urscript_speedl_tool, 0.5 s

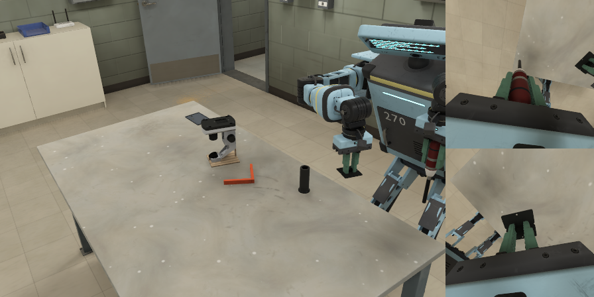R 370 719 1138, 0 100 0, -97 0 -24, 17. L 538 600 966, 0 100 0, -55 0 84, 31. Base. Camera 983, -3 48 88, 100 6 0

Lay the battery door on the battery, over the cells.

speedl(in_tool([0.000, 0.000, 0.000, 0.00, 0.00, 0.00]), a=5) # right
rq_move(228) # right
speedl(in_tool([0.000, 0.000, 0.000, 0.00, 0.00, 0.00]), a=5) # left
rq_move(206) # left
set_base([0.009, -0.129, 0.000])
